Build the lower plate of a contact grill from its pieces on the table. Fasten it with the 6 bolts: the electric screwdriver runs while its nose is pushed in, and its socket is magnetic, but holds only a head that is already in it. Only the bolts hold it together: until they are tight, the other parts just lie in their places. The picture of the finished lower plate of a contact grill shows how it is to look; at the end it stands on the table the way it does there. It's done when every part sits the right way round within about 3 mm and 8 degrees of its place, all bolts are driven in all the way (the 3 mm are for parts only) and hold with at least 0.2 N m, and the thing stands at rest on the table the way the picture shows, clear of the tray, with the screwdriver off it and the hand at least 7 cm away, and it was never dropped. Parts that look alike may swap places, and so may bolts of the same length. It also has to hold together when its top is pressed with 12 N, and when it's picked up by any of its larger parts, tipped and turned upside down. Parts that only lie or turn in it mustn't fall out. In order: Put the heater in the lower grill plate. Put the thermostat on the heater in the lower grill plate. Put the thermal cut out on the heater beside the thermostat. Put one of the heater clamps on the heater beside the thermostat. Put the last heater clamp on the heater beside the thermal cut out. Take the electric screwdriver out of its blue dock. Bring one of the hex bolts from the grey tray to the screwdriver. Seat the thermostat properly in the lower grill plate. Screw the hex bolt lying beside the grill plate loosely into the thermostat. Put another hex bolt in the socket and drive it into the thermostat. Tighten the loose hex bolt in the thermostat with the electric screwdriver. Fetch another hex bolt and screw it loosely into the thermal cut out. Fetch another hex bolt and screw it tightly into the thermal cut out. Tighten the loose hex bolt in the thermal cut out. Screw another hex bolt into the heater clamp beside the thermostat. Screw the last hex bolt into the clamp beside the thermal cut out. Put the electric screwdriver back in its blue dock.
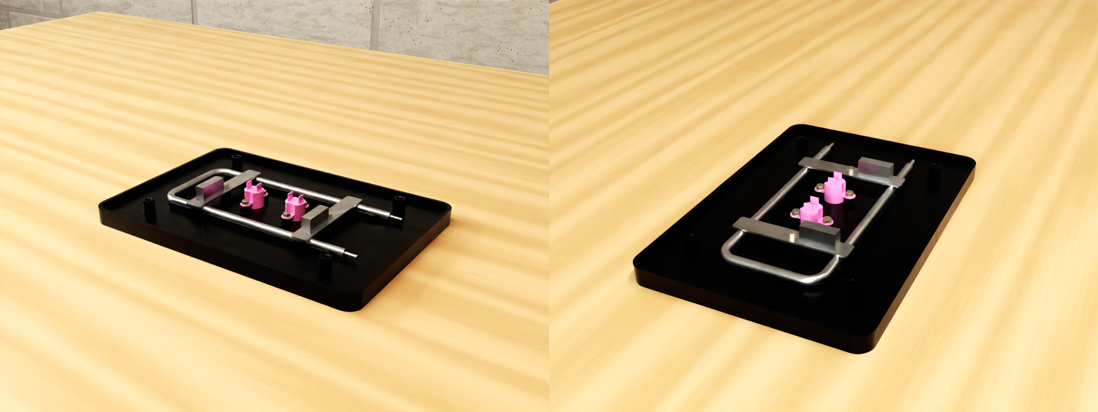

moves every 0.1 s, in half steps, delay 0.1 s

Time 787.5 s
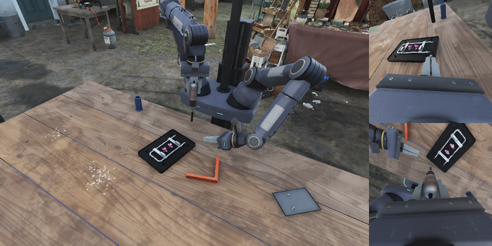C539 R512610438500600501400500496035e486543511 L525663424414532540549528582001e613577419

L441482557538494515500
L459482542527496511500
L481482527514498507500
L490482516505500503500
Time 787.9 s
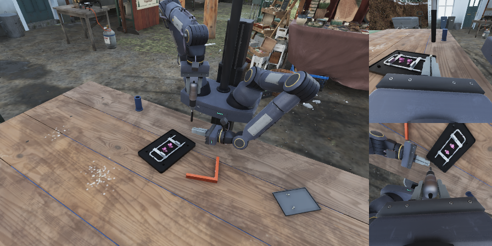C539 R512610438500600501400500496035e486543511 L513660435410511542543508590001e609588414

hold
hold
L501500502
hold
hold
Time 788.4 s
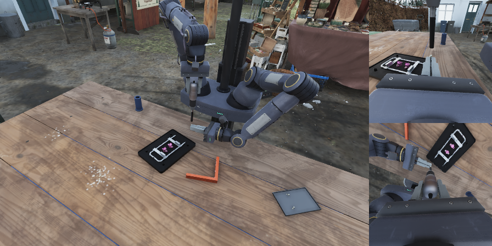C539 R512610438500600501400500496035e486543511 L512658437410509542543507590001e609588414

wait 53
L500490503
L500480503
L500478503
L500480503
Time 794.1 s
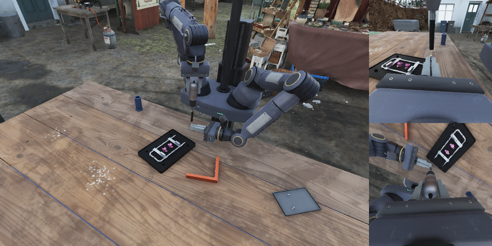C539 R512610438500600501400500496035e486543511 L512656437410509542543507590001e609586414

L500484503500500500500
L501488502
L501490502
L500492503
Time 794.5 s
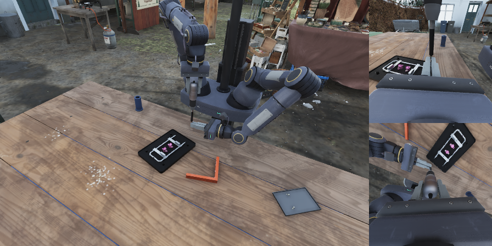C539 R512610438500600501400500496035e486543511 L512653437410509542543507590001e610583416

hold
hold
hold
hold
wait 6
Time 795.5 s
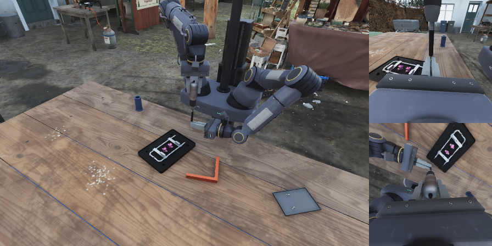C539 R512609438500600501400500496035e486543511 L512652437410509542543507590001e610583416

hold
hold
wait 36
R500500503500504500500
R500500503500512500500
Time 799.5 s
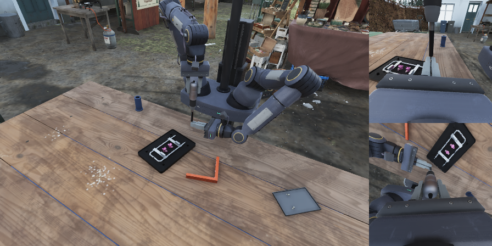C539 R512610438500600500400500497035e486543511 L512652437410509542543507590001e610583416

R501500502500520500500
R501502502500524500500
R501502502500522500500
R501502504500518500500
